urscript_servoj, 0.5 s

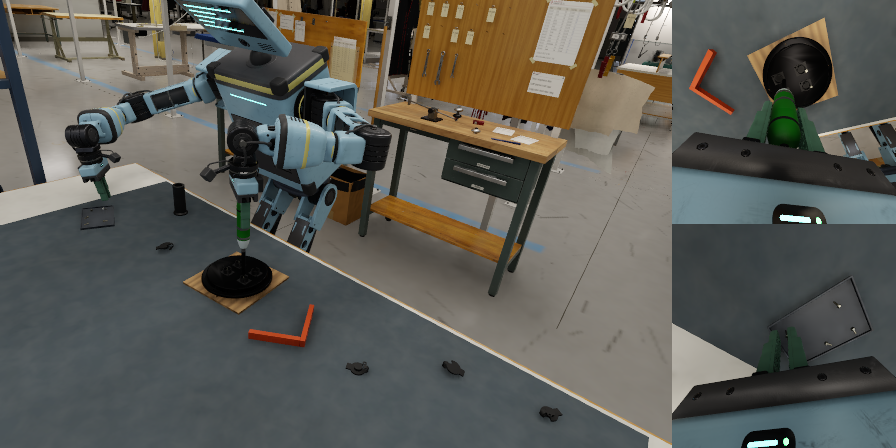R joints 85 46 -68 84 80 -90 -100, 523 -297 816, -13 12 -98, 71 70 -1, 12. L joints 113 62 -84 103 90 -94 11, 490 353 970, -1 -1 -100, -50 -87 1, 33. Torso joints 424. Base. Camera 1107 1060 1466, -73 -50 -47, -61 79 10
servoj([1.4832, 0.8066, -1.1836, 1.4717, 1.3932, -1.5694, -1.7488]) # right
rq_move(228) # right
servoj([1.9652, 1.0876, -1.4609, 1.8012, 1.5789, -1.6443, 0.1918]) # left
rq_move(179) # left
set_torso([0.424])
set_base([0.000, 0.000, 0.0000])

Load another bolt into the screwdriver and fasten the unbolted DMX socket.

servoj([1.9661, 1.0765, -1.4619, 1.7951, 1.5762, -1.6487, 0.1965]) # left
rq_move(255) # left
